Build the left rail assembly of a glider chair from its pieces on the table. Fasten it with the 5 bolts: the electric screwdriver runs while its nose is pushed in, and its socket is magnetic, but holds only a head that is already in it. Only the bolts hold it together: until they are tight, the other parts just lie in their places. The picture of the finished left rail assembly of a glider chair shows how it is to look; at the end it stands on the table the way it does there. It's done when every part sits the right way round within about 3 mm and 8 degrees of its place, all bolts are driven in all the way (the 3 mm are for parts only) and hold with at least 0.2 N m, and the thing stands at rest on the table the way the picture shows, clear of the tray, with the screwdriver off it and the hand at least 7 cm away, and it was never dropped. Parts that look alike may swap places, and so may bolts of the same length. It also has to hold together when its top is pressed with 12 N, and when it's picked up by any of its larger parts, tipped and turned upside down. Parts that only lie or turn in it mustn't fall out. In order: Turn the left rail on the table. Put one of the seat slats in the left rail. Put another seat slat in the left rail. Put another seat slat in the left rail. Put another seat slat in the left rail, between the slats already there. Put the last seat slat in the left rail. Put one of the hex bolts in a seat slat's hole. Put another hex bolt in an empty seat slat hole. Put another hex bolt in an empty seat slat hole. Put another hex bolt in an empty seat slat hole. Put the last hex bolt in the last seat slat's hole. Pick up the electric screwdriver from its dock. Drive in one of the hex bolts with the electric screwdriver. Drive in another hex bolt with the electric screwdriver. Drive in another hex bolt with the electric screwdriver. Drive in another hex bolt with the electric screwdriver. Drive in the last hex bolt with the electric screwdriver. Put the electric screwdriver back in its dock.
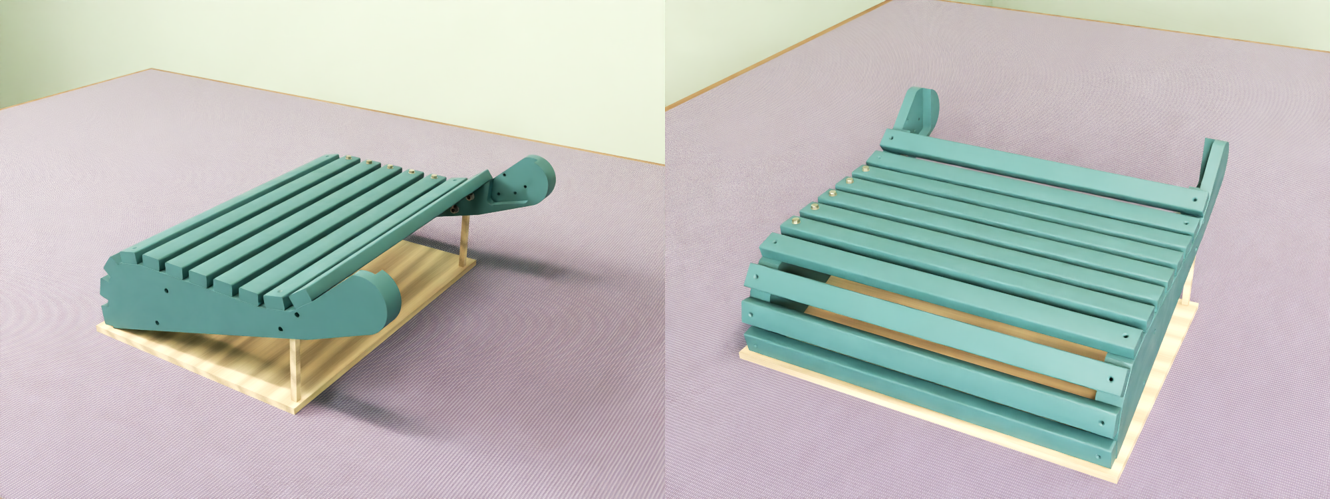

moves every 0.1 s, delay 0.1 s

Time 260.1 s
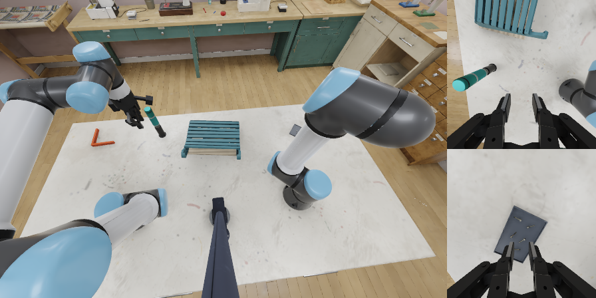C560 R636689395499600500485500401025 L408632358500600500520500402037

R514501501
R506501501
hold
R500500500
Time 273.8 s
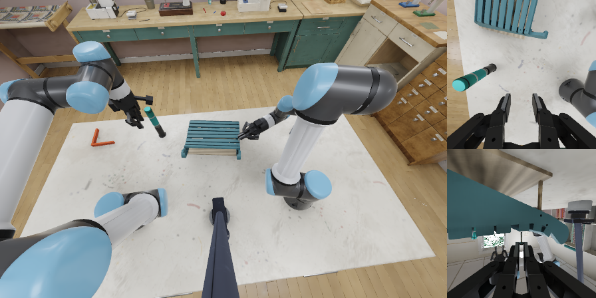C560 R522680371413517454547501412006 L408632358500600500520500402037

R499501500
R499501500
R499501499
hold
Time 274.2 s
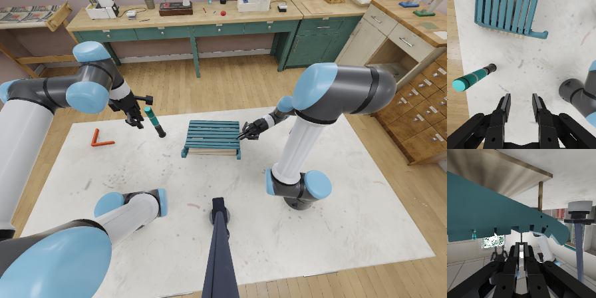C560 R521681371413517454547501412006 L408632358500600500520500402037

R499501500
hold
R500501500
hold
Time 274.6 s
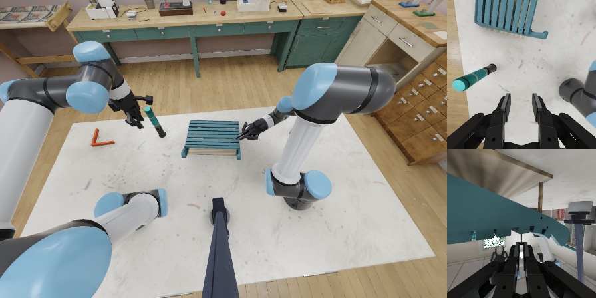C560 R521681371413517454547501412006 L408632358500600500520500402037

R500501500
R500502500
R500502500
R500502500
R500502500
